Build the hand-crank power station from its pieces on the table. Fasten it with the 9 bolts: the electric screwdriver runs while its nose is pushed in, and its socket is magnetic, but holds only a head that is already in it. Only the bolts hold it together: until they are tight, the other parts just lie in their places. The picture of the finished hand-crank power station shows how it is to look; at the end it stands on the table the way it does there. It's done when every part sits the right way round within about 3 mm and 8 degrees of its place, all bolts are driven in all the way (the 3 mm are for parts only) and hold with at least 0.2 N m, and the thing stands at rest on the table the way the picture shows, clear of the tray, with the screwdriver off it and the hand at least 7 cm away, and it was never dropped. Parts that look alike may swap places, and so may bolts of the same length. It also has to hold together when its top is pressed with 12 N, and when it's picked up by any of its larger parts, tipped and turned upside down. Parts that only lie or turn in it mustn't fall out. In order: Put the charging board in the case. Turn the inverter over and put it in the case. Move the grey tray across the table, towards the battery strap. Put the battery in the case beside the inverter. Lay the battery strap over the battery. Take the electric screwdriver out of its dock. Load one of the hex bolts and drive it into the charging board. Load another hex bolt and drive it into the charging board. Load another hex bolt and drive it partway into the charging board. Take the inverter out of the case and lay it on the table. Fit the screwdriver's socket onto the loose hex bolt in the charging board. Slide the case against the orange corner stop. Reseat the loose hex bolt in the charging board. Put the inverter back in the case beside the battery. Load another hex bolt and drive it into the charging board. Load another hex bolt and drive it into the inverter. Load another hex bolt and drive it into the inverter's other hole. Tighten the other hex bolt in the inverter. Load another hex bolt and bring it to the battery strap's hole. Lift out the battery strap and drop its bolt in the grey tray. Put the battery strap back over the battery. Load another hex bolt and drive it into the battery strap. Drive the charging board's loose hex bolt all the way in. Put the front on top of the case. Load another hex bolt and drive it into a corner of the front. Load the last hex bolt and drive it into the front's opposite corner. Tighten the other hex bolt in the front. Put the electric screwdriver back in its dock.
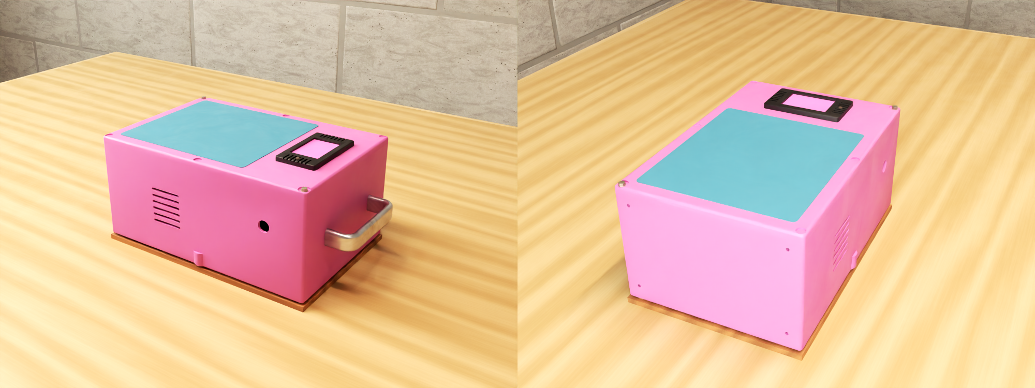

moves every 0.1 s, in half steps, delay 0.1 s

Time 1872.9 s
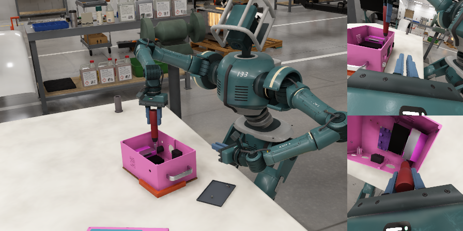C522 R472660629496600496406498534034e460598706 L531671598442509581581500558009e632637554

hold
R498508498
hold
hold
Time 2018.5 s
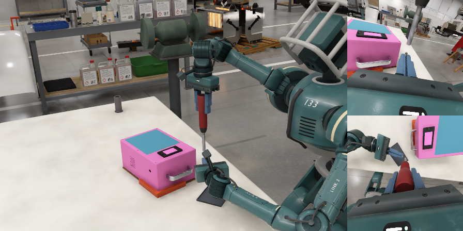C522 R519627575498600498432500573034e541588647 L520672572486509599599498515002e586673471

L497498520
L498500510
hold
L500500500
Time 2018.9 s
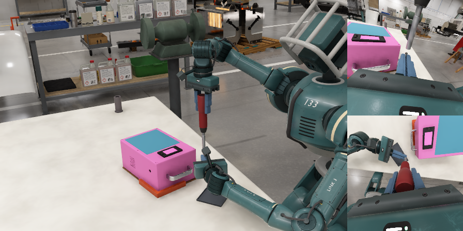C522 R519627575498600498432500573034e541588647 L519672576485509598599500515002e584674474

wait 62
R500502502
R500508504
R500512502
R500512500
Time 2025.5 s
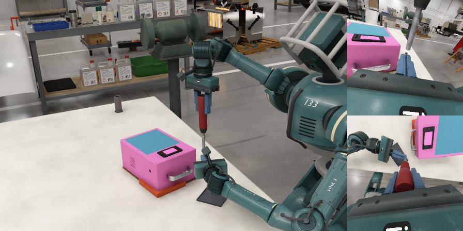C522 R519628575498600498432500573034e541589647 L519672576485509598599500515002e584674474

R500510500
R500510502
R500510502 L500498500
R500510500 L500496500
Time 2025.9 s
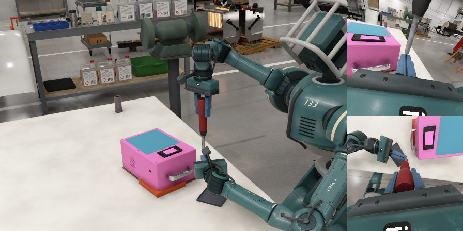C522 R519631575498600498432500573034e540590648 L519672576485509598599499515002e584674474

R500512500
R500516500
hold
hold
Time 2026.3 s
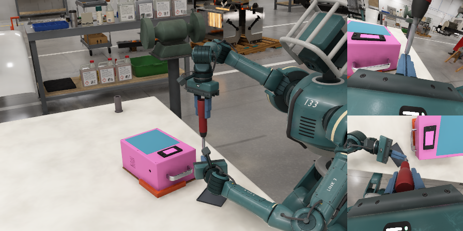C522 R519632575498600498432500573034e540591648 L519672576485510598599499515002e584673474

R502508498
hold
hold
hold
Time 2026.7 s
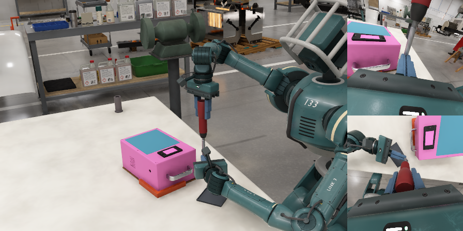C522 R519632575498600499432499573034e540591648 L519672576485510598599500515002e584673474

R502500500
R500494500
R500494500
hold
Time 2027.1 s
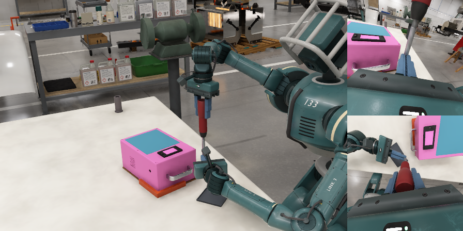C522 R519632575498600498432500573034e540590648 L519672576485509598599500515002e584673474

hold
hold
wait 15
L500500500500500500514
L502498500500500500508
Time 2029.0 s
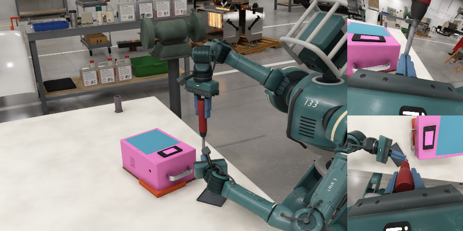C522 R519631575498600498432500573034e540590648 L519672576485509598599500515002e584674474

hold
R502500500 L500498500
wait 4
R502498500
R502494500 L500498498
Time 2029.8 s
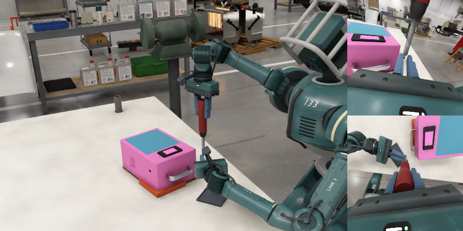C522 R519632575497600498432499573034e540590648 L519672576485509598599499515009e584673474

R502488500 L500498496
R500480500 L502500494
R500474500 L502502494
R500478500 L502502494
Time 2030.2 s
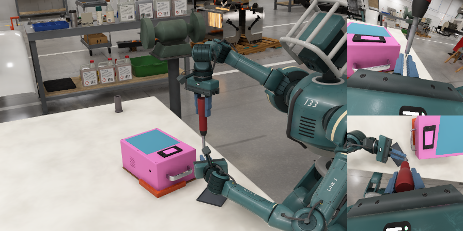C522 R519630575498600498432500573034e540590647 L519671575485509598599500515010e584673473

R500484500 L500500494
hold
hold
hold
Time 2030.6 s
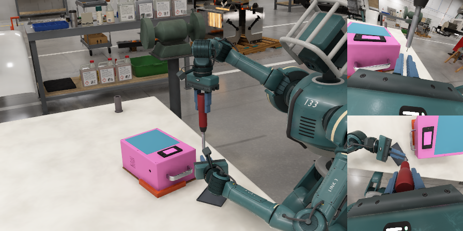C522 R519627575498600498432500573034e541589647 L519671574485509598599499515010e585673472

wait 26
R496498506 L502502500496502504512
R489496516 L506504500488502508500
R477496535 L512510504471504515500
R464498557e513508538 L520518507455508524500
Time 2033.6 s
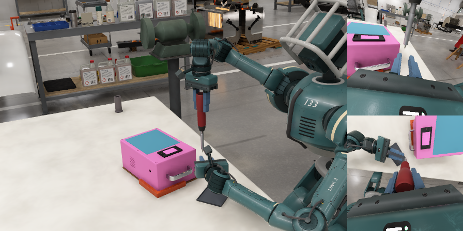C522 R517626577498600498432500573034e541589648 L520672574486515598599504514022e584672472

R453498576 L526526505443514532500
R447494586 L528536503435520534500
R443494590 L530542501433524534500
R443496590 L530546501433528532500e445416522
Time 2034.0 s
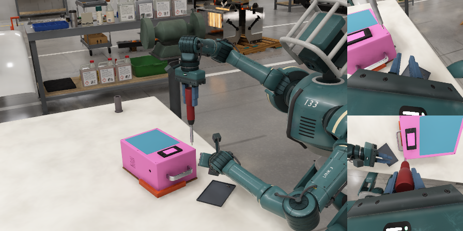C522 R507626594498600498432500573034e543592657 L525678576489551585596529495022e576657467

R443496590 L530550497431534527500
R441496588 L530550495431538523500
R441494588 L530550495433542518500
R445494588e507504514 L530550495435544514500
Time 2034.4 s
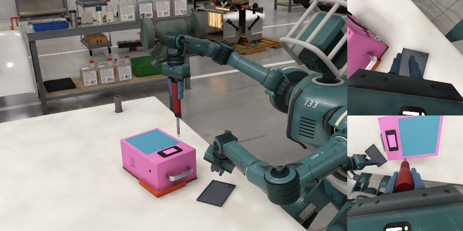C522 R495625613498600498432501573034e546596663 L532689575493585553583534455022e564641475

R447494588 L528544495438544508500
R445494588 L528540495440544504500
R445498584 L524530495452536500500
R447500578 L518520497468526499500
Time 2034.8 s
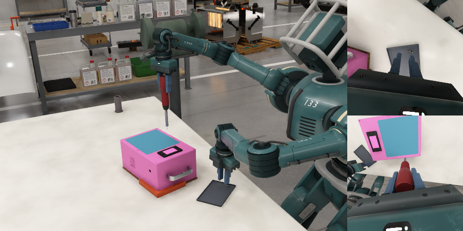C522 R483625631498600497432501573034e546597665 L538698574499599512561510421022e556632493

R456504566 L510510496482514499500
R470510549 L504502498492506500500
R483512529 L502500500
R491510514
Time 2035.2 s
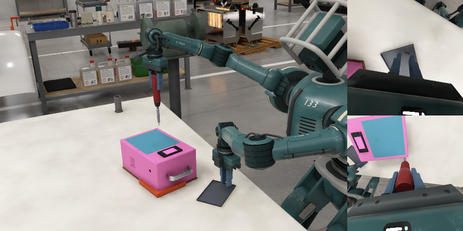C522 R475627644498600497432501573034e544598662 L539700574500600500553500415022e554630502

R498506502
hold
hold
R500498498
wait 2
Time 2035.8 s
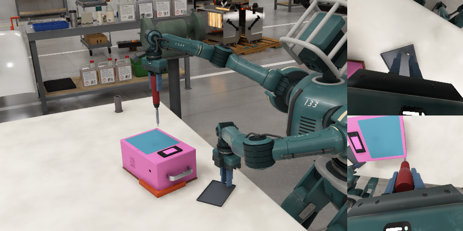C522 R474628645498600498432500573034e544599663 L540700574500600500553500415022e554630502

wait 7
R500498500
R496502498
R492504496
R492506496
R494506498
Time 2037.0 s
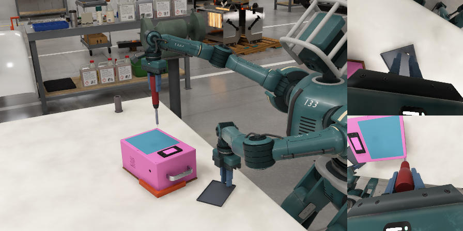C522 R473629645498600498432500573034e543599662 L540700574500600501553500415022e554630502

R498506498
R500504498
R500502500
R500498500
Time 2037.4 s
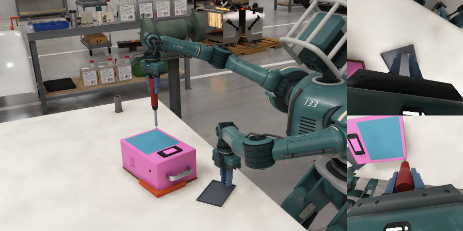C522 R472631644498600498432500573034e543600662 L540700574500600501553500415022e554630502

hold
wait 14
R502496500
hold
R500498502
